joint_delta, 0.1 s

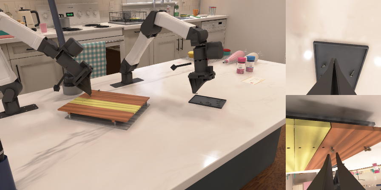R joints 64 -13 138 11 92 3, 209 -4 821, 33 60 -73, -87 49 1, 10. L joints -13 37 71 62 87 1, 480 389 806, 17 -1 -98, -24 97 -5, 2. Camera 1176 -420 1209, -75 55 -37, 60 80 -3

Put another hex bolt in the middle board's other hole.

R490515458530465474500 L507414588468445449498
